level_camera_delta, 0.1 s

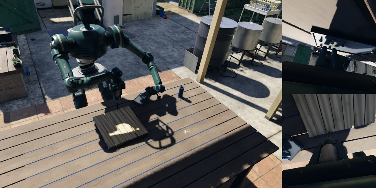R -119 957 1189, 0 100 -1, -87 0 -49, 34. L 72 1082 1391, -66 65 39, -50 0 -86, 14. Base. Camera 1104, 4 61 79, 100 -6 0

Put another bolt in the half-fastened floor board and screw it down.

R499500501501500500490 L500500500 B500500500
